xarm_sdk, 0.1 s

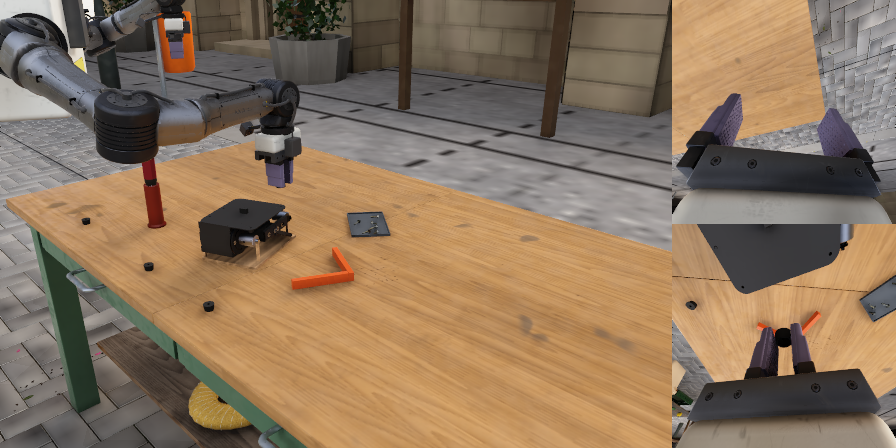R 519 -349 955, 0 0 -100, 70 71 0, 19. L 313 455 1132, 0 0 -100, 0 100 0, 94. Base. Camera 371 -1562 1363, 20 90 -39, 97 -22 -2
right.set_servo_cartesian([518.6, -349.1, 955.3, -179.9, 0.0, 135.5])
right.set_gripper_position(172)
left.set_servo_cartesian([312.5, 455.4, 1131.6, 179.8, 0.0, -179.9])
left.set_gripper_position(850)
base.move(0.0, 0.0, 0.0)

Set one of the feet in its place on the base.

right.set_servo_cartesian([525.1, -297.3, 944.3, -179.9, 0.0, 144.0])
right.set_gripper_position(0)
left.set_servo_cartesian([312.6, 455.5, 1131.6, 179.9, 0.0, -179.9])
base.move(0.1, 0.1, 0.0)
